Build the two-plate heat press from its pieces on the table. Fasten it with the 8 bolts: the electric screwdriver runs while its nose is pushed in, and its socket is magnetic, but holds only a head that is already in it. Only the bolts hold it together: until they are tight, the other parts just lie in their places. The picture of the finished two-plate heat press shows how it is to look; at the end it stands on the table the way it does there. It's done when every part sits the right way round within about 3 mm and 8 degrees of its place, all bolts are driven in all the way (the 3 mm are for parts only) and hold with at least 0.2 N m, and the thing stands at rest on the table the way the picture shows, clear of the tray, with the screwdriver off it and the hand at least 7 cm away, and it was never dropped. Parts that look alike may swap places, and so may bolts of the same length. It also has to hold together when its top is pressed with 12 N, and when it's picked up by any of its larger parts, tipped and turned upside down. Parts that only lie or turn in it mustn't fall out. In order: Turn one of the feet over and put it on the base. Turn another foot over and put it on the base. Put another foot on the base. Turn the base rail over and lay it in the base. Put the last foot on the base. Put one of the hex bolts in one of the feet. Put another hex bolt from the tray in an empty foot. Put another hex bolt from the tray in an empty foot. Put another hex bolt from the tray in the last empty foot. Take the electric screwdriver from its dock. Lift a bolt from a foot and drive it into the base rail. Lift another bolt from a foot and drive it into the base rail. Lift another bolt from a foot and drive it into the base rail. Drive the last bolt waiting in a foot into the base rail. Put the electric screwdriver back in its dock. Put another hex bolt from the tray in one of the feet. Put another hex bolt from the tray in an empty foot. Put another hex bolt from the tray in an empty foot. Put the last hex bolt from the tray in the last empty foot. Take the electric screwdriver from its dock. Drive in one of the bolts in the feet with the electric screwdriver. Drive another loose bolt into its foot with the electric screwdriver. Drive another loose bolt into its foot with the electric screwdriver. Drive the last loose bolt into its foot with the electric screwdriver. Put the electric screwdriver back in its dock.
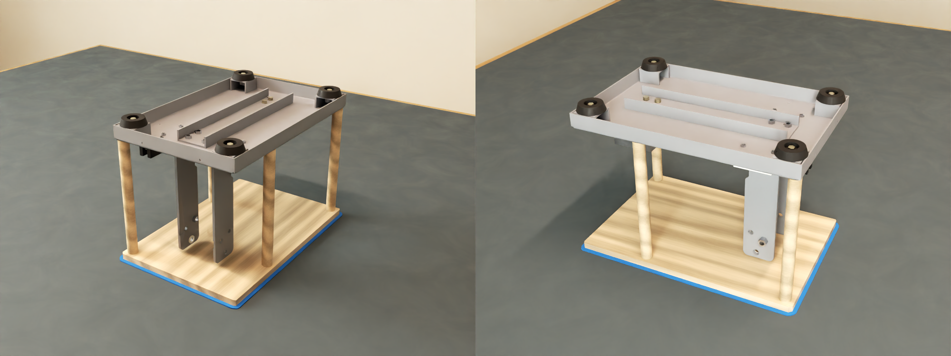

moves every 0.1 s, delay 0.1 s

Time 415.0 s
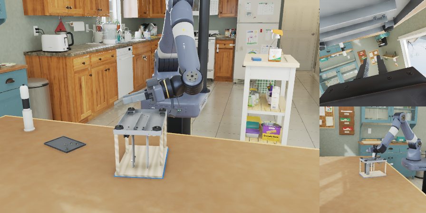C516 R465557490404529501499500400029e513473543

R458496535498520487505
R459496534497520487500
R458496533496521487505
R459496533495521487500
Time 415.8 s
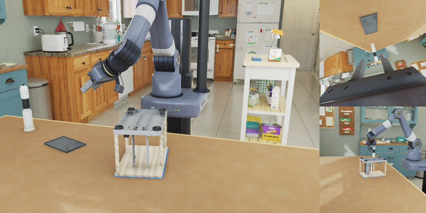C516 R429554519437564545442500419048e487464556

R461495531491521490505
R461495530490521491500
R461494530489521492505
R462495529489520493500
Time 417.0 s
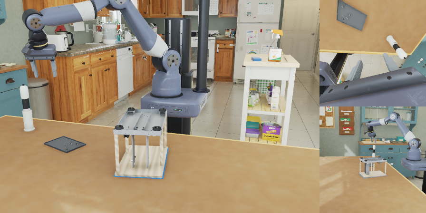C516 R377548555499596527400500497062e449474578

R458496527489517501500
R459499527490516502500
R459502526490515503500
R464508522492513503500
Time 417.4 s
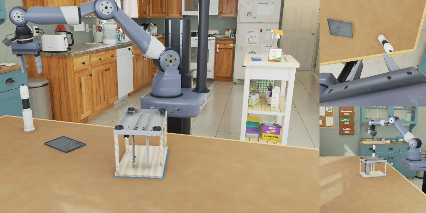C516 R356548568503600509403501524062e436485585

R471513518493511502500
R483516510495508502500
R494515504497505502500
R500509500
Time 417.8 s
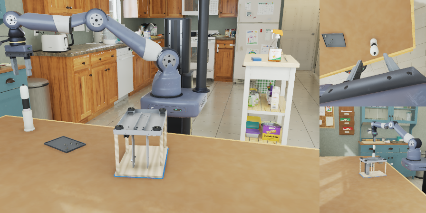C516 R347553573501600501407501536062e430493589

R501504500499501501500
R501502500
hold
hold
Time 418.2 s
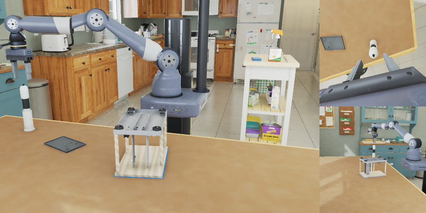C516 R347556573501600500407500538062e430493590

hold
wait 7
R501499500500500500496
R500506500
R500515501500500500495
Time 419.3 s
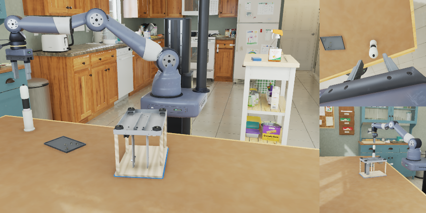C516 R347558573501600500407500537055e430493590

R500522501
R501526501
R501528501
R501528501
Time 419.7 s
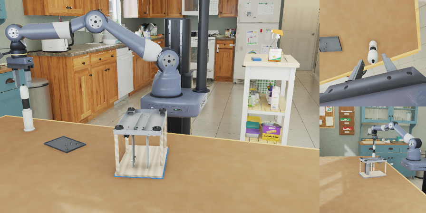C516 R347568573501600500407501537054e428495590

R501527501
R501526500500499501503
R501522500
R501514500500500500496
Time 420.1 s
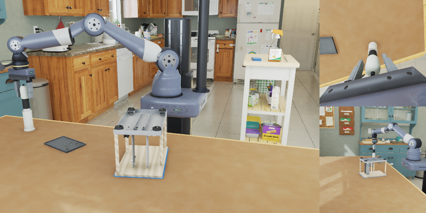C516 R347579573500600500407500537057e427498589

R501506500
R501504500
R501502501
R501501501
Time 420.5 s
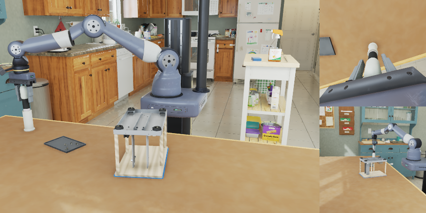C516 R347582573501600500407500537052e426500589

R501500500
R501500500500500500460
R501499500500500500460
R501499500500500500460
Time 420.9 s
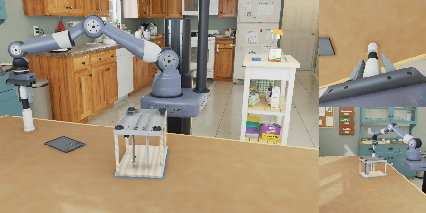C516 R347582573501600500407501537041e426500589

R501499500500500500460
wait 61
R501499500
R501490500
R501477500
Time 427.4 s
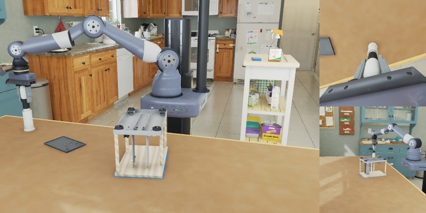C516 R347582573501600500407501537035e426500589

R501461500500500501500
R502452501
R502447500
R501446500
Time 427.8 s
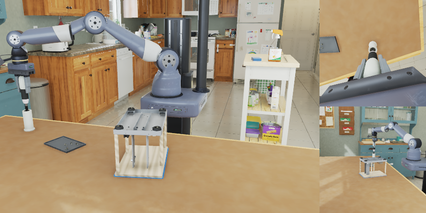C516 R347565573500600500407500537035e429494590

R502447499
R505448499
R516453494
R529463488
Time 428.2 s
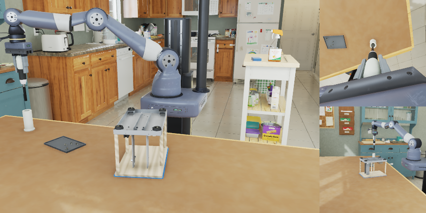C516 R348543573500600500407500537035e432489590

R540475483
R546483480
R548491479
R549495479
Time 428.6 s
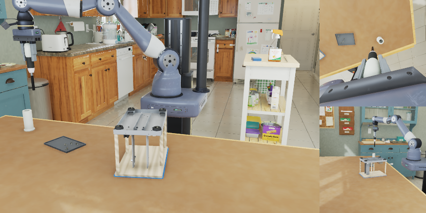C516 R365534565500600500407500537035e449470588

R548497480
R548497479
R549498478
R548498478
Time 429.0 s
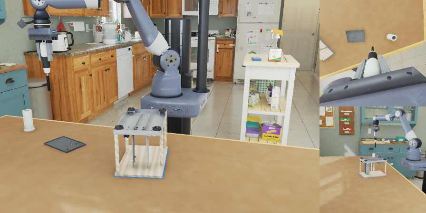C516 R389534555500600501407500537035e465460587

R548498478
R547498478
R548499478
R548499478
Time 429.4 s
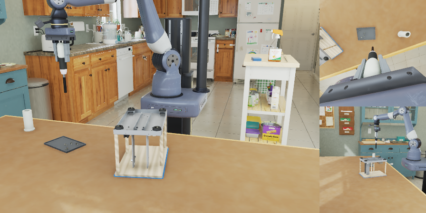C516 R409534545500600501407499537035e479454588

R548498479
R547498479
R547498479
R548498480
